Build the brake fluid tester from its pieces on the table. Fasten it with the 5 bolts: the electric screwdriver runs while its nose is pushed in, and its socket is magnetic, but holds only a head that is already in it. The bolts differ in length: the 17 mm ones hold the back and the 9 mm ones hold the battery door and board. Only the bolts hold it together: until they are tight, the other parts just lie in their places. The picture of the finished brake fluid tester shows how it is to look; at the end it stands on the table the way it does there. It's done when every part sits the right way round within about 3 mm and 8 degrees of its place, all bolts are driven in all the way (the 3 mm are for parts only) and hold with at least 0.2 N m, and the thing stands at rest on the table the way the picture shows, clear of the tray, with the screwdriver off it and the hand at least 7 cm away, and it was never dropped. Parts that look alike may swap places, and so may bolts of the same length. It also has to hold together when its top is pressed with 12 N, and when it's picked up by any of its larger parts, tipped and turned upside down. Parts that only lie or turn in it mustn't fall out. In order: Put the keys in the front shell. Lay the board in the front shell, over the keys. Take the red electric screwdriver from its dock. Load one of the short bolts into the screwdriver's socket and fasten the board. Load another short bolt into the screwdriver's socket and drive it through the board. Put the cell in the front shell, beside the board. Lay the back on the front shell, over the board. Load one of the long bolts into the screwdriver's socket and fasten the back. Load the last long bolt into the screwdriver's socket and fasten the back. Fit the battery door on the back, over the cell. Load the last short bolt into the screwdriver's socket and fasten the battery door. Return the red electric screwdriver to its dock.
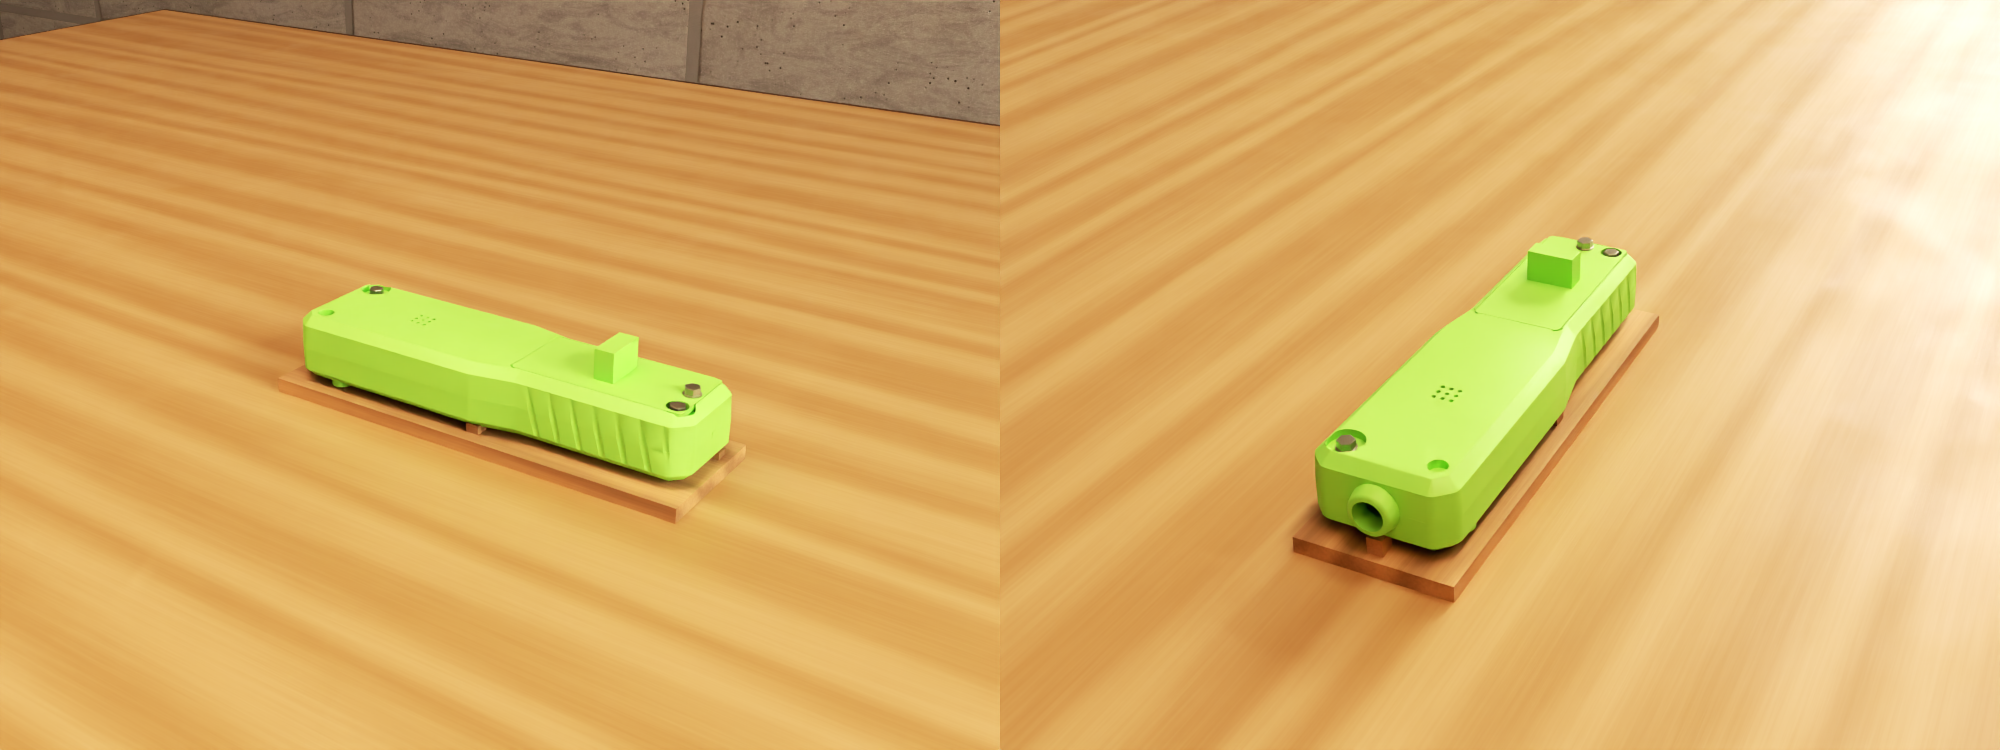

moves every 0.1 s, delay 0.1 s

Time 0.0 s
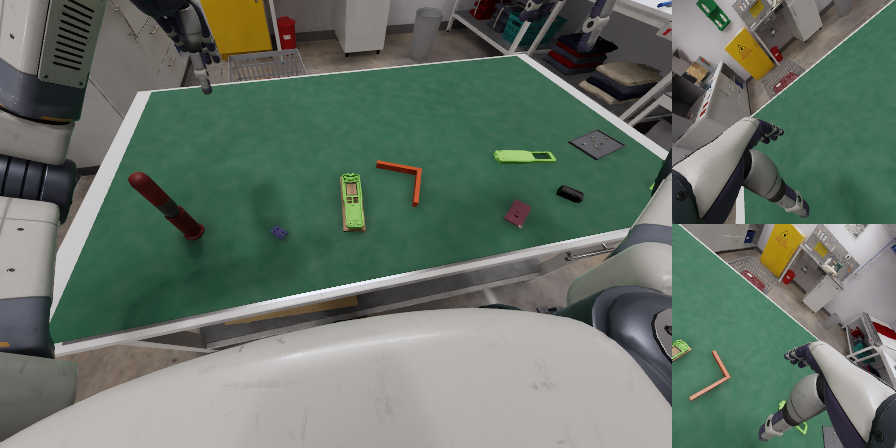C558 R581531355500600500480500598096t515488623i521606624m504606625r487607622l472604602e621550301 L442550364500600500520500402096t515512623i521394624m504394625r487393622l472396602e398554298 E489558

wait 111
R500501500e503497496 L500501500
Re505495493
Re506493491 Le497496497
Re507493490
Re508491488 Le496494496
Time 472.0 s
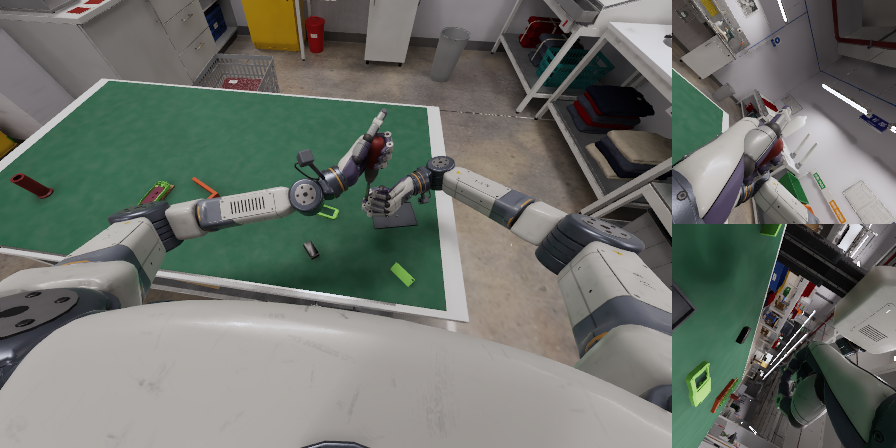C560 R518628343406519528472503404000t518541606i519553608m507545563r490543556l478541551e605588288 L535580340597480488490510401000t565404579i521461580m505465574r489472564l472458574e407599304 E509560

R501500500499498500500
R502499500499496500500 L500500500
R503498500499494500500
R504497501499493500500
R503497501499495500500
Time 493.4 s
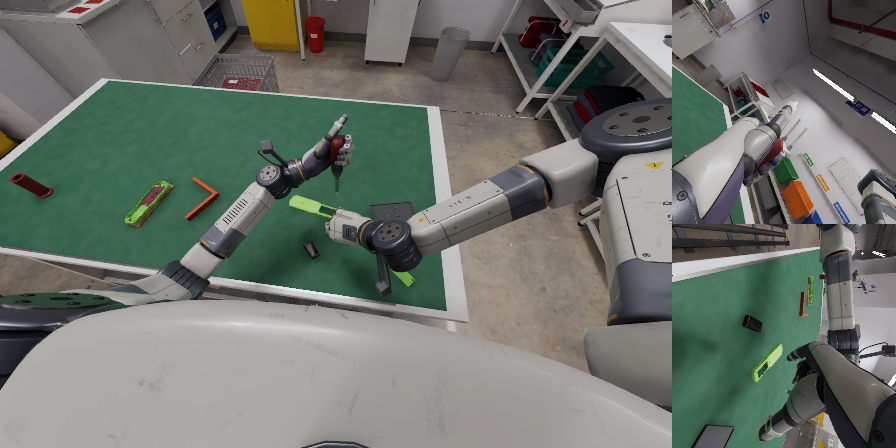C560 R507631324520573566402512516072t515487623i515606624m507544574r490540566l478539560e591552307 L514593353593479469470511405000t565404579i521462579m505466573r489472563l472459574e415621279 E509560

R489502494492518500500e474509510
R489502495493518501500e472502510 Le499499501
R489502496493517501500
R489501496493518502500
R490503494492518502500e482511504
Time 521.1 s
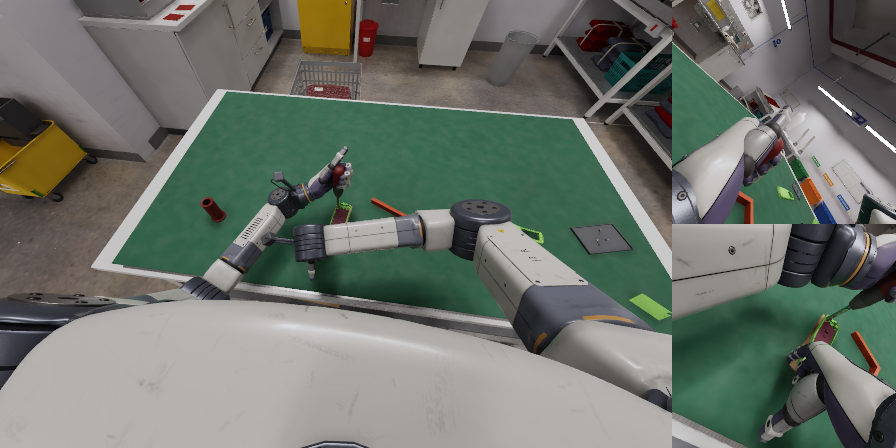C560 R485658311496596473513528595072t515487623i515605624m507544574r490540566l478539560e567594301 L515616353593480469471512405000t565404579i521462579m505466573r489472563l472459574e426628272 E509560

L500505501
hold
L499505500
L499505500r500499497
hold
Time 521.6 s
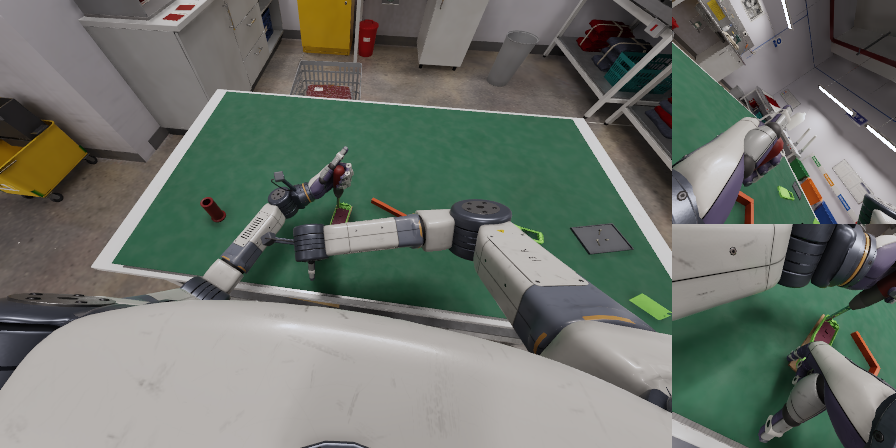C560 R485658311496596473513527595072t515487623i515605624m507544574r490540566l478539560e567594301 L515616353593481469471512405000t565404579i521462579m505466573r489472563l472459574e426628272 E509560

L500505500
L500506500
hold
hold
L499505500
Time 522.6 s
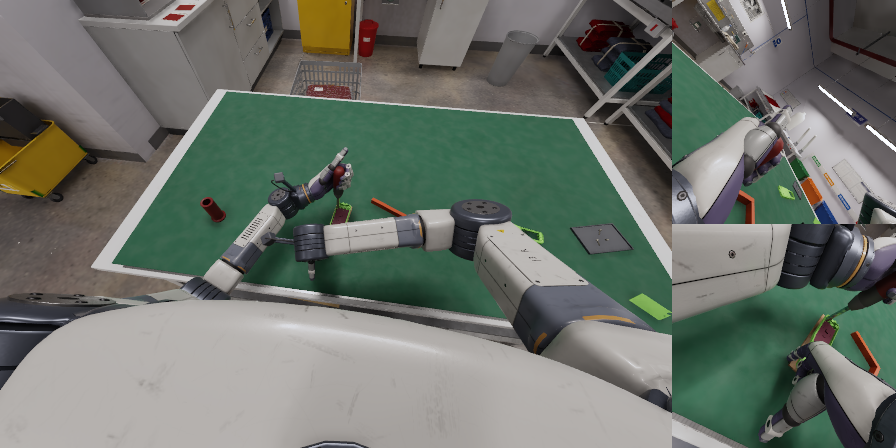C560 R485658311496596473513527595072t515487623i515605624m507544574r490540566l478539560e567594301 L515617353593481469471512405000t565404579i521462579m505466573r489472563l472459574e426628272 E509560

hold
hold
L499506500
hold
hold
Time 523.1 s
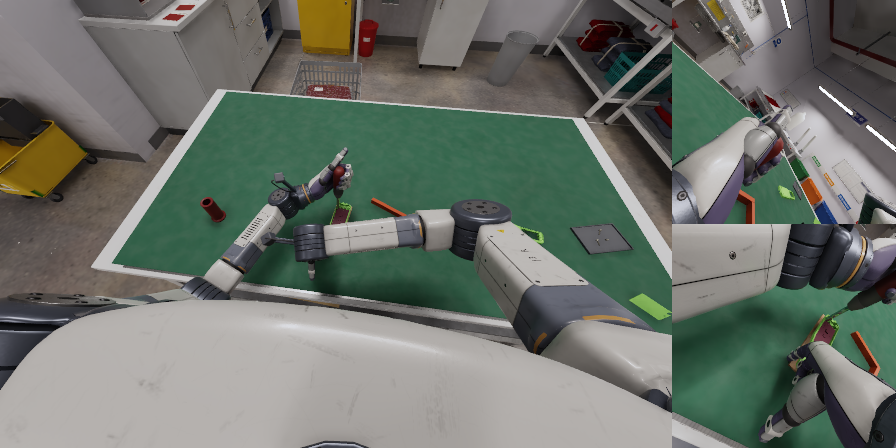C560 R485658311496596473513527595072t515487623i515605624m507544574r490540566l478539560e567594301 L515617353593481469471512405000t565404579i521462579m505466573r489472563l472458574e426628272 E509560

Ll500501498
Lm500499495
hold
Lm500499495
hold
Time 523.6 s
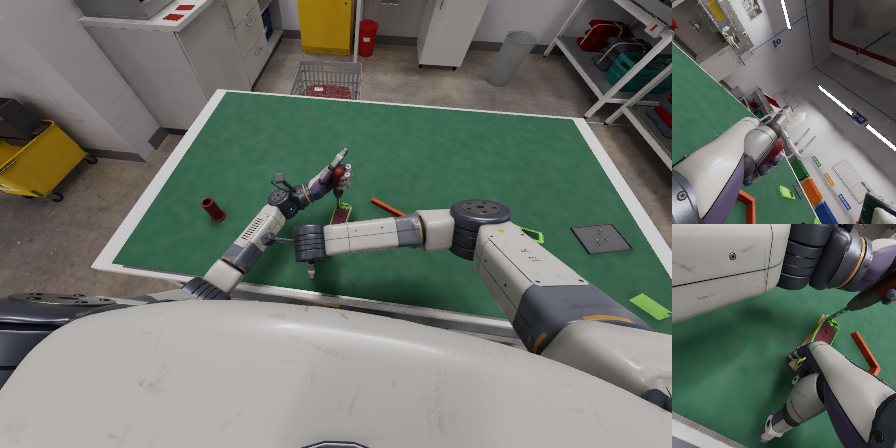C560 R485658311496596473513527595072t515487623i515606624m507544574r490540566l478539560e567594301 L515617353593481469471512405000t566404579i521462579m505467572r489472563l472459574e426628272 E509560

Lm500499495
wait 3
Ri499499500
Ri499498500 Lm500499495
Ri499497500
Ri500497501
Ri500496501
Ri500494502
R500500500i499494502
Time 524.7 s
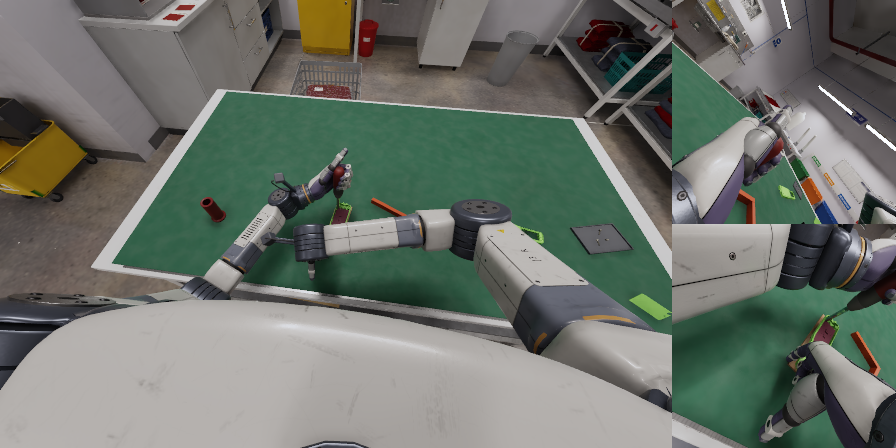C560 R485658311496596473513527595071t515487623i516602624m507544574r490540566l478539560e567594301 L515617353593481469471512405000t566404579i521462579m505467572r489472563l472459574e426628272 E509560

R500496501i499494502
R500492501i499494501 L500505501
R500487501i500496501 L500504501499499499500
R501484502i500505499 L500504500499498499500
R504486506i500510498
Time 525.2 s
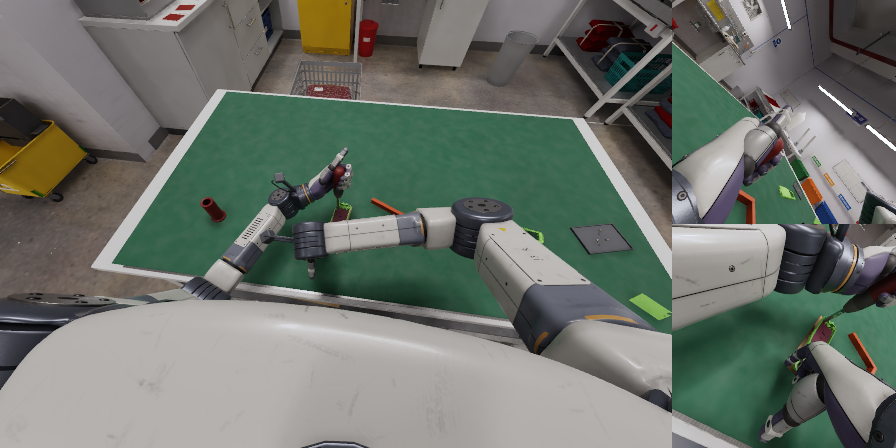C560 R485653311496596473513527595067t515487623i515595626m507544574r490540566l478539560e567592302 L515617353593481470472512405000t565404579i521462579m505467572r489472563l472459574e427628272 E509560

R508492511 L500504500499498500500
R512497515 L500504501
R514499518i500502499 L499503501498498499500
R515500518 L499503501
R516501519e515491501 L499503501
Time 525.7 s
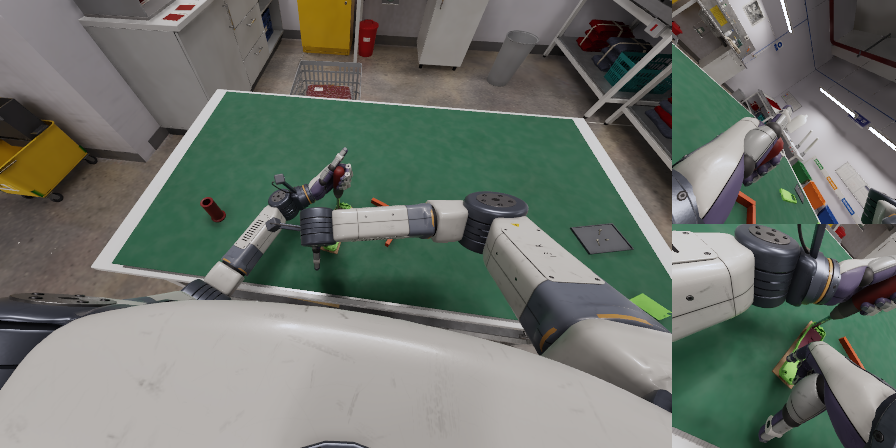C560 R491650317496596473513528595071t515487623i515603625m507544574r490540566l478539560e573589303 L515616353594481472474512404000t566404579i521462579m505467572r489472563l472459574e427628271 E509560

R516501520 L500503501499498500500
R516501520
R513502517 L500503500499498500500
R510503514 L500503501i500500495m500499495
R506506508 L500502500499498500500
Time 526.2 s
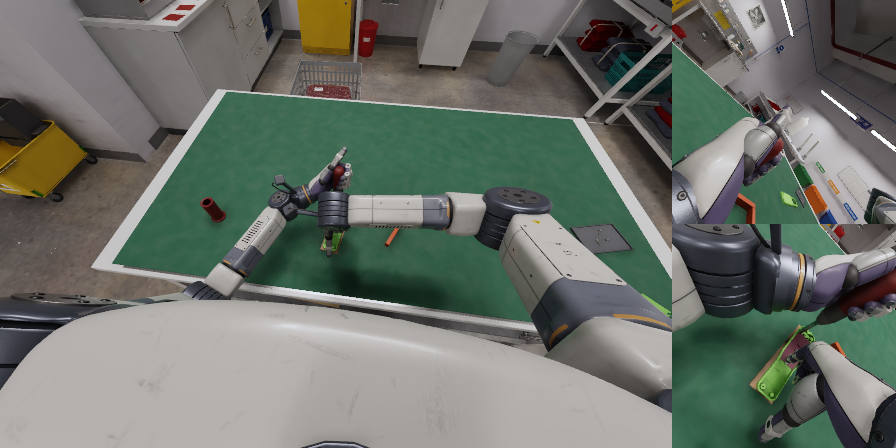C560 R498651326496596473513528595070t515487623i515602625m507544574r490540566l478539560e579587303 L515616353595481474476512404000t566404579i521462579m505467572r489472563l472459574e427629270 E509560

R502507503 L500502500
R500508501 L500502500499498500500
R500506500 L500502501
R500505500 L500502501499498500500
R500504499 Lm500499495
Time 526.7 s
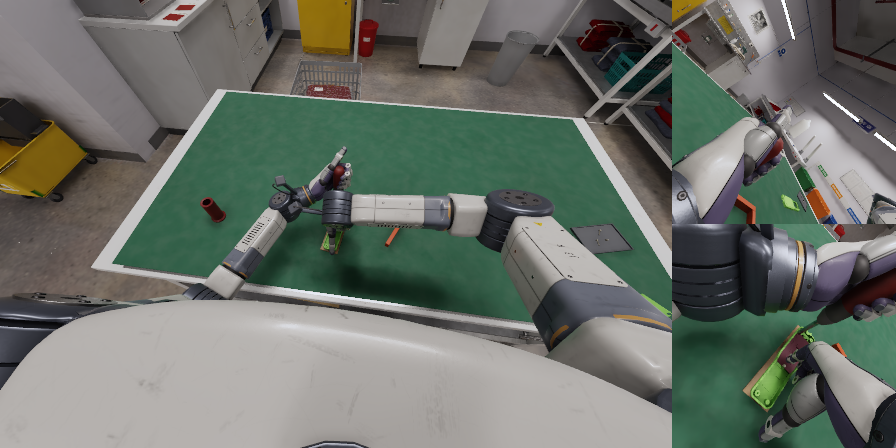C560 R499654328496596473513528595070t515487623i515601625m507544574r490540566l478539560e579588302 L515616354595481477479512403000t565404579i521462579m505467572r489472563l472459574e427629269 E509560

Ri501506498 L500501500499498500500
L500499501
Ri501507498 L500497501
Ri501507497 L500495501
Ri501507497 L500494500m500499495
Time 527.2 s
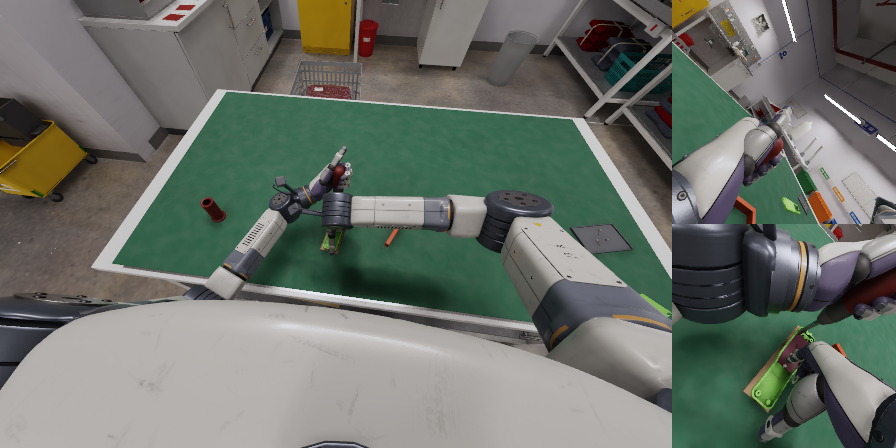C560 R499654328496596474513526596071t515487623i514603624m507544574r490540566l478539560e579588302 L515616354596480479481512403000t565404579i521462578m505467572r489472563l472459574e427629268 E509560

Ri502507498 L500495500
hold
L501499501
hold
R501503500i501501500 L500499500500500500500
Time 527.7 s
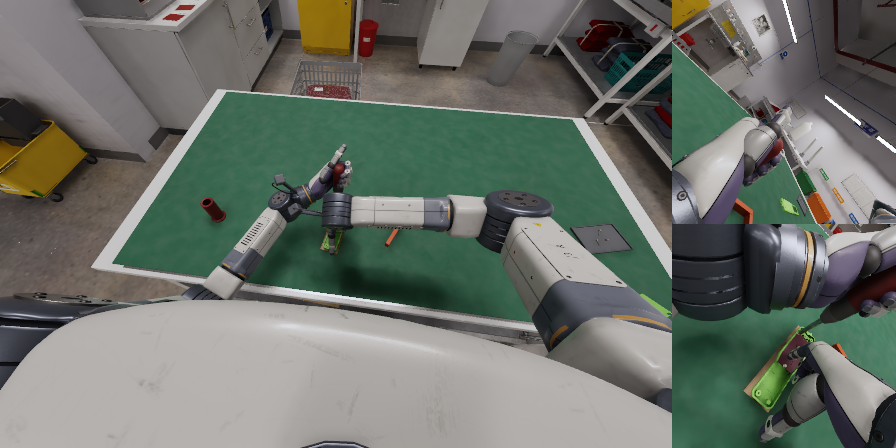C560 R499654328496596474513526596074t515487623i515609623m507544574r490540566l478539560e579588302 L516614354596480479481511402000t565404579i521462578m505467572r489472563l472459574e427629268 E509560

Ri501500500
L500500501
Ri501500500
Ri501500500 L500498500
L500494500
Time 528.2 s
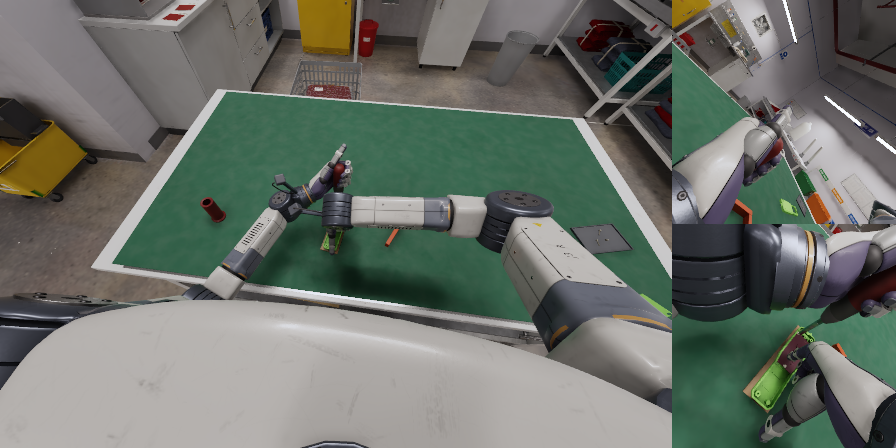C560 R499654328496596474513526596073t515487623i516607623m507544574r490540566l478539560e579588302 L516614354596480479481511402000t565404579i521462578m505467572r489472563l472459574e427629268 E509560

L500485499
R500501499i500499500 L500476500
R500495498 L499468500e482492511
R500487498 L499465501m500499495
R500479500 L500471500
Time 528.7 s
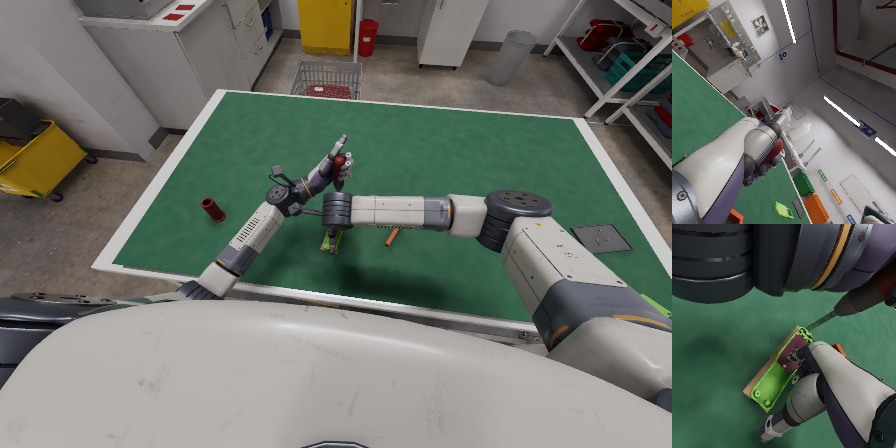C560 R499654328496596473513527595071t515487623i516603625m507544574r490540566l478539560e579588302 L515605354596480479481511402000t565404579i521462578m505467572r489472563l472459574e423627271 E509560

R500475500i499504499e502486506 L501478500
R501477500 L501488499
R500483500
R500491500
L500500500
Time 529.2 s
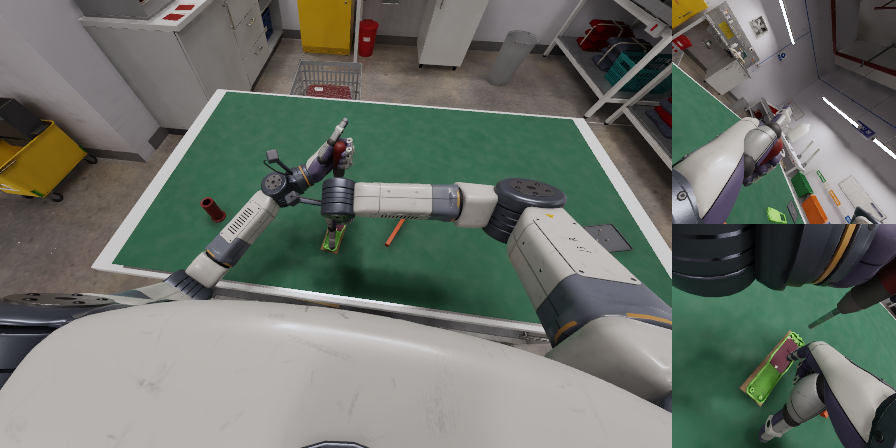C560 R499642328496596473513527595072t515487623i515605624m507544574r490540566l478539560e581582304 L516595354596480479481511402000t565404579i521462578m505468571r489472563l472459574e418624275 E509560

hold
L500499500
hold
R500500499
hold
hold
hold
R500500500
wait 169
R502500499t500507502i500488502 L500498500
R507501498500501500500t500512501i500483499 L498493499501501500500
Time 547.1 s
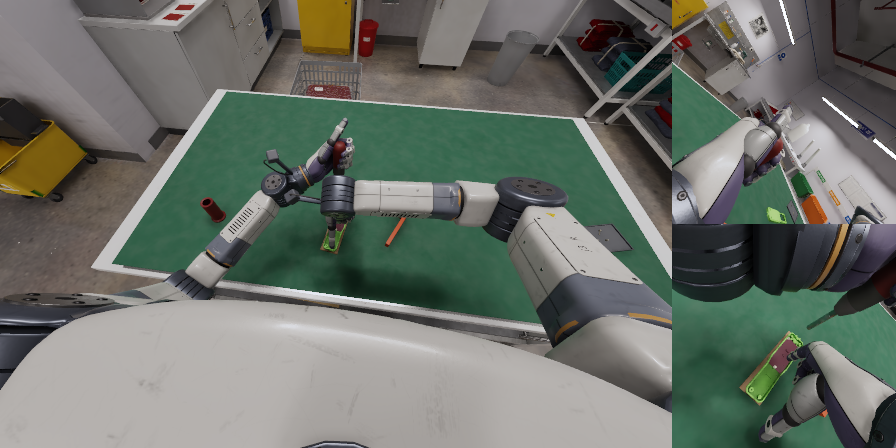C560 R499642328496596473513528595072t515487623i515606624m507544574r490540566l478539560e581582304 L516595354596480479481511402000t565404579i521462578m505468571r489472563l472459574e418624275 E509560

R516501497501503500500i500485496 L495486498503502499500e495497505
R528501495502505500500t500510499i500487486 L489475498505504497500
R539501493502506499500t500510494i501488485 L483466497506506497500l500500498
R546502490502507499500t500512487i501490489e539496483 L477461495507507498500
R548503489502508499500t501511484i501498495 L472461493508507499500
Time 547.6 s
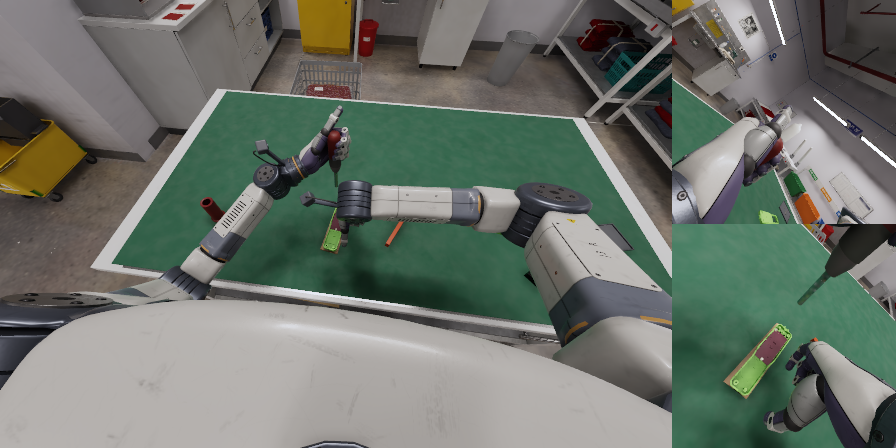C560 R513643325495597475520525595038t515507621i516577610m507544574r490540566l478539560e594582298 L510584352593478471475518405000t565404579i521462578m505468571r489472563l472459574e413621278 E509560

R547502488503508499500t501511488i500497499 L469464492507506500500e477485507
R547502488503508499500t500501501i501495499l501500499 L466466491507506501500
R547503488502508499500t500506503i502489497m500500497r500500498l501500497 L462472490505505504500m500499495
R548504488502508499500t500513497i502486494r500500497e536492470 L459479490504504506500e464478496
R549504489502508499500t501516493i502488495m500500497l501500497 L455486490501502508500
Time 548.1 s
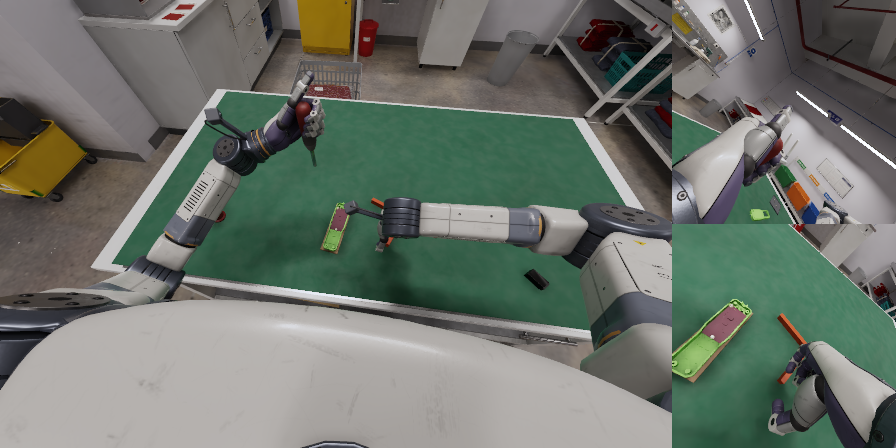C560 R535644320493598480533521592024t516517611i517569606m507544573r490540565l479539559e611580287 L495568348590483461466527410000t565404579i521462578m505468571r489472563l472459574e403615280 E509560

R548503491502508499500t501509495i501496499m500500497r500500497l501500497 L455493489498500510500
R549503489502508499500t500492499i498513505m500500502r500500502l500500502 L455501488495498511500
R550502488503508499500t500489501m500500502r500500502l500500502e529485462 L457507487493496511500
R550503488502508498500m500500504r499500503 L460513488490495510500e463469465
R549503490502508498500i499503501l500500502 L465515489489495508500
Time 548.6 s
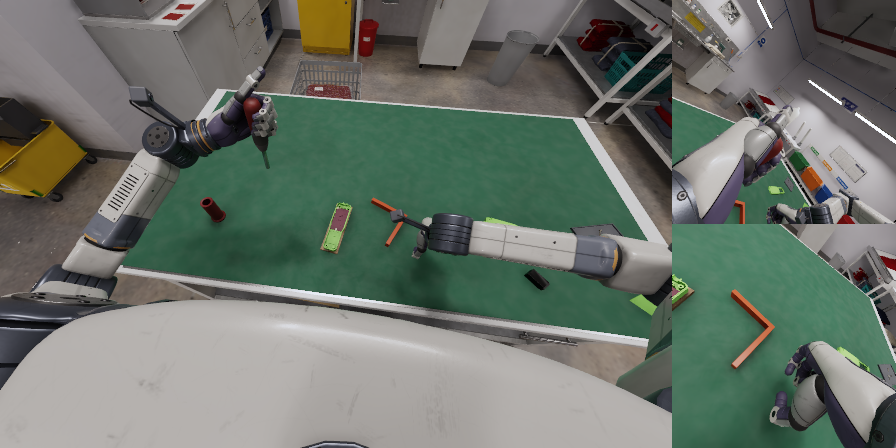C560 R563645314492599486547516587020t517522606i517572607m507544572r491540565l479539558e631572264 L469567342593497464465514407000t565404579i521462578m505468571r489472563l472459574e378597265 E509560

R549503491502508498500 L475512492491496506500i501500495
R550503490502508498500 L484508495494497504500
R549503490502508499500
R548504489502508499500 Li500500495
R549504489502509498500 L500501501m500499495
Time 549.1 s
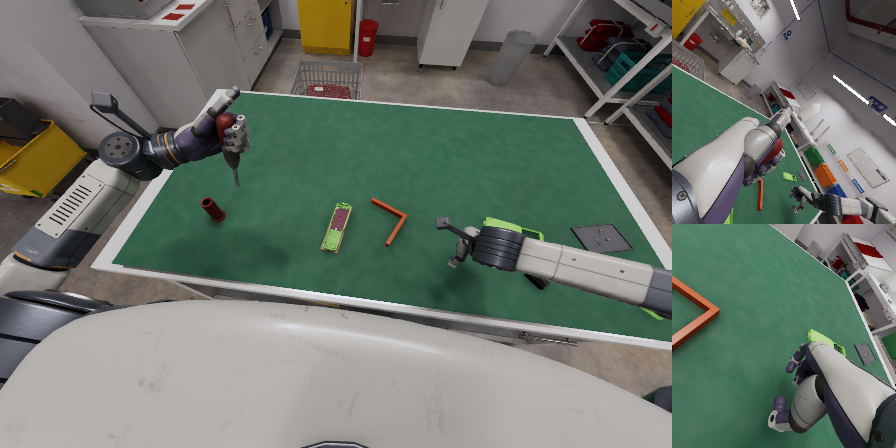C560 R588647309493599491560512579023t517521606i516573608m507544574r490540566l479539559e639565244 L460572339595500470470501405000t565404579i522463578m505468571r489472563l472459574e372591258 E509560

R549503490502508498500
R547502490502508498500
R548502489502508498500
R548501489502508498500
R548501490502508498500
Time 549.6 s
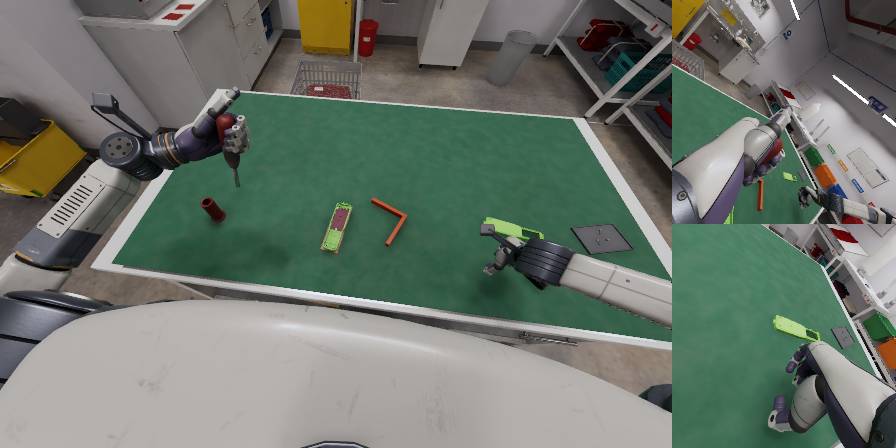C560 R614649304495600495571507570023t517521606i516573608m507544574r490540566l479539559e641557229 L460572339595500470470501405000t565404579i521463578m505468571r489472563l472459574e372591258 E509560

R549502489502508498500
R548503488502508498500
R547504487502508497500
R542505488502508497500
R534509491501506498500
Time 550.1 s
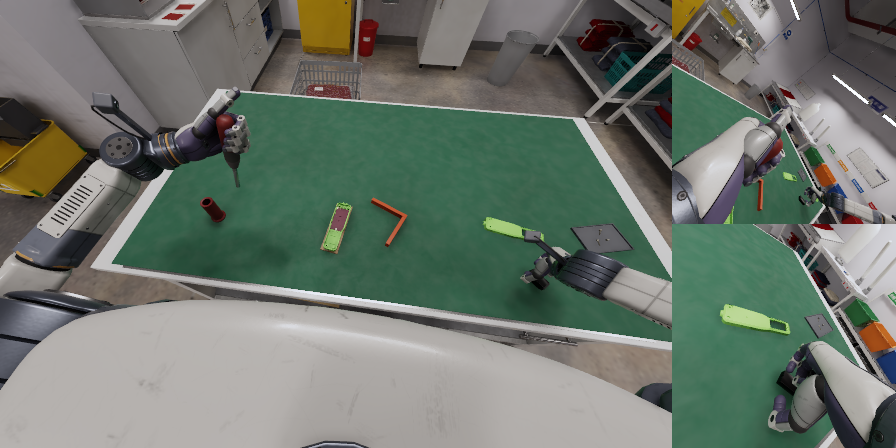C560 R636650299498600498580502560023t517521606i516573608m507544574r490540566l479539559e641552221 L460572339595500470470501405000t565404579i521463578m505468571r489472563l472459574e372591258 E509560

R524512494501504499500
R513512498
R505510499
hold
L500499499500500501500
